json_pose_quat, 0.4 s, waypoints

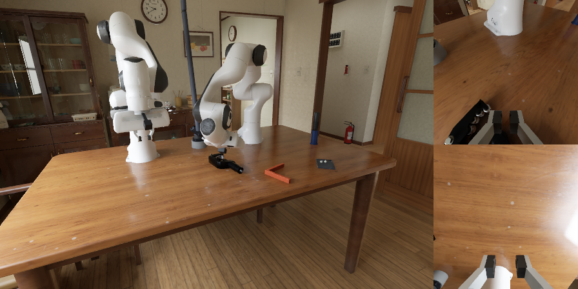R 470 -371 990, 0 1 -100, 10 -99 -1, 26. L 335 46 852, -57 60 -56, 72 69 0, 10. Camera 1354 -440 1218, -88 37 -30, 39 92 -3
{"right": {"position": [0.470, -0.371, 0.990], "rotation": [0.003, -0.999, -0.051, 0.001], "gripper": 0.026}, "left": {"position": [0.335, 0.046, 0.852], "rotation": [0.431, -0.346, -0.813, -0.184], "gripper": 0.010}}

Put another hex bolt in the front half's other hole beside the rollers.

{"right": {"rotation": [0.003, -0.999, -0.051, 0.002]}, "left": {"position": [0.373, 0.123, 0.852], "rotation": [0.389, -0.167, -0.903, -0.073]}}
